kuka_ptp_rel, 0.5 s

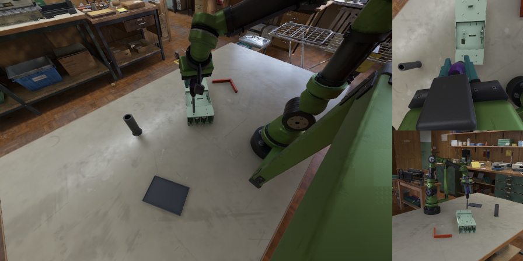R joints -15 0 24 113 -51 69 65, 347 154 242, 44 -22 -87, -50 -87 -3, 31. Camera 31 449 536, 41 -41 -81, -71 -71 0

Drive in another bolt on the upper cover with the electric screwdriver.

PTP_REL {A1 -0.07, A2 0.80, A3 0.04, A4 1.28, A5 -0.43, A6 -1.92, A7 2.13}
GRIP(0.0)
